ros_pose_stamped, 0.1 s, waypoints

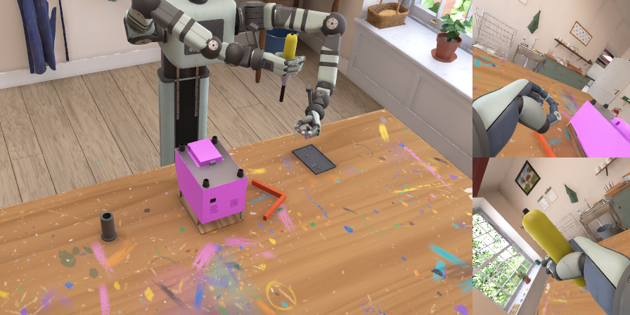R 557 155 480, 2 100 2, 100 -2 -1, 0, tips 12 46 97, 18 39 104, 4 34 101, -10 36 100. L 557 183 207, 20 -97 -17, -98 -20 -1, 0, tips 15 -34 90, 16 -45 91, 6 -37 53, -8 -36 47. Base. Camera 1753 -579 1218, -71 32 -63, 37 93 7
right_pose: {position: {x: 0.5575, y: 0.1549, z: 0.4802}, orientation: {x: -0.503, y: -0.488, z: -0.508, w: 0.501}}
right_gripper: {position: 0.0000}
right_thumb: {thumb_x: 0.0117, thumb_y: 0.0460, thumb_z: 0.0974}
right_index: {index_x: 0.0176, index_y: 0.0393, index_z: 0.1036}
right_middle: {middle_x: 0.0040, middle_y: 0.0336, middle_z: 0.1010}
right_ring: {ring_x: -0.0097, ring_y: 0.0358, ring_z: 0.0998}
left_pose: {position: {x: 0.5566, y: 0.1829, z: 0.2065}, orientation: {x: 0.591, y: -0.484, z: 0.502, w: 0.406}}
left_gripper: {position: 0.0000}
left_thumb: {thumb_x: 0.0148, thumb_y: -0.0343, thumb_z: 0.0896}
left_index: {index_x: 0.0160, index_y: -0.0445, index_z: 0.0911}
left_middle: {middle_x: 0.0056, middle_y: -0.0374, middle_z: 0.0527}
left_ring: {ring_x: -0.0082, ring_y: -0.0359, ring_z: 0.0473}
base: {forward: 0.0000, left: 0.0000, turn_left: 0.000}

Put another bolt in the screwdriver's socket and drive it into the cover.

right_pose: {position: {x: 0.5568, y: 0.1541, z: 0.4807}, orientation: {x: -0.503, y: -0.489, z: -0.507, w: 0.500}}
right_gripper: {position: 0.0004}
right_thumb: {thumb_x: 0.0158, thumb_y: 0.0619, thumb_z: 0.0884}
right_index: {index_x: 0.0157, index_y: 0.0220, index_z: 0.0939}
right_middle: {middle_x: 0.0046, middle_y: 0.0316, middle_z: 0.0996}
right_ring: {ring_x: -0.0095, ring_y: 0.0349, ring_z: 0.0997}
left_pose: {position: {x: 0.5660, y: 0.1740, z: 0.2151}, orientation: {x: 0.563, y: -0.455, z: 0.538, w: 0.432}}
left_thumb: {thumb_x: 0.0152, thumb_y: -0.0388, thumb_z: 0.0874}
left_index: {index_x: 0.0170, index_y: -0.0395, index_z: 0.0891}
left_middle: {middle_x: 0.0056, middle_y: -0.0374, middle_z: 0.0535}
left_ring: {ring_x: -0.0082, ring_y: -0.0360, ring_z: 0.0472}
base: {forward: 0.0001, left: 0.0007, turn_left: 0.001}
